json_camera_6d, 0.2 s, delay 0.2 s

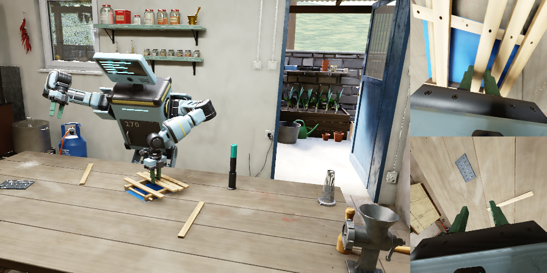R -809 -116 1729, -13 98 -16, 20 19 96, 48. L -251 222 1620, -3 96 27, 67 -18 72, 24. Base. Camera 691, 3 -96 -26
{"right": {"position": [-0.809, -0.116, 1.729], "rotation": [-0.971, -0.088, 0.221, 0.202, 0.185, 0.962], "gripper": 0.048}, "left": {"position": [-0.251, 0.222, 1.620], "rotation": [-0.739, -0.200, 0.644, 0.674, -0.180, 0.717], "gripper": 0.024}, "base": [0.000, 0.000, 0.000]}

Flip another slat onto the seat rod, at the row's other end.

{"right": {"position": [-0.809, -0.115, 1.729], "rotation": [-0.971, -0.088, 0.221, 0.202, 0.185, 0.962], "gripper": 0.048}, "left": {"position": [-0.251, 0.233, 1.623], "rotation": [-0.733, -0.197, 0.652, 0.680, -0.170, 0.713], "gripper": 0.000}, "base": [0.000, 0.000, 0.000]}
